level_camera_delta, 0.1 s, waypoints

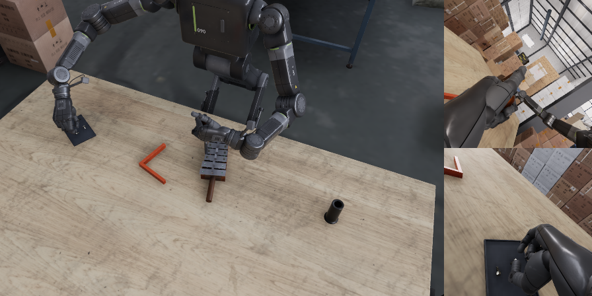R -581 1060 962, 14 98 -15, 8 -16 -98, 6, tips 18 32 106, 18 62 108, 6 44 74, -10 40 66, -21 39 59. L -77 848 863, -51 -20 83, 84 10 54, 0, tips 69 -94 79, 22 -33 70, 5 -29 61, -12 -28 58, -29 -50 72. Base. Camera 1083, 1 77 64, 100 -1 0

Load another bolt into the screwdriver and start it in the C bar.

R500501500499519496499t500500500i500501500m500500500r500500500l500500500 L501500500499501500500t496498501i501498494m500496498r500498496l500500499 B500500500
